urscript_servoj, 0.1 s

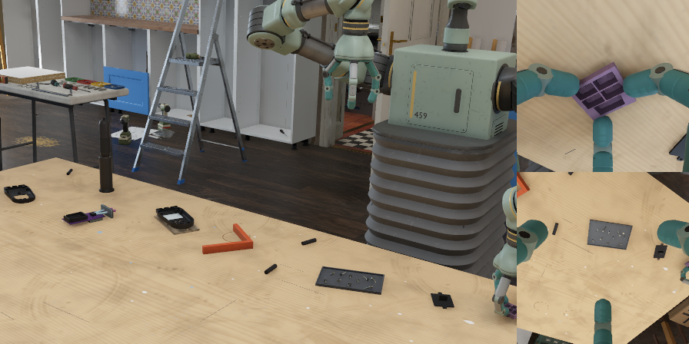R joints 112 31 -73 115 -110 135 131, 365 -117 398, 0 0 -100, 0 100 0, 99, tips 0 -58 146, 50 29 146, -50 29 146. L joints 63 59 -84 109 -137 93 9, 428 326 16, 1 0 -100, 97 -23 1, 40, tips 0 27 133, 25 -15 133, -25 -14 133. Torso joints 350. Base. Camera 1786 622 689, -78 -55 -29, -58 81 3
servoj([1.9525, 0.5437, -1.2693, 2.0113, -1.9203, 2.3532, 2.2918]) # right
rq_move(77) # right
set_thumb([0.000, -0.058, 0.146]) # right
set_index([0.050, 0.029, 0.146]) # right
set_middle([-0.050, 0.029, 0.146]) # right
servoj([1.0968, 1.0350, -1.4638, 1.9016, -2.3946, 1.6311, 0.1653]) # left
rq_move(182) # left
set_thumb([0.000, 0.027, 0.133]) # left
set_index([0.025, -0.015, 0.133]) # left
set_middle([-0.025, -0.014, 0.133]) # left
set_torso([0.350])
set_base([0.000, 0.000, 0.0000])

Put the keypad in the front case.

rq_move(76) # right
servoj([1.1757, 1.0608, -1.4526, 1.9508, -2.3656, 1.7174, 0.1373]) # left
rq_move(209) # left
set_thumb([0.000, 0.020, 0.130]) # left
set_index([0.017, -0.011, 0.129]) # left
set_middle([-0.017, -0.011, 0.129]) # left
set_base([0.000, 0.000, 0.0002])
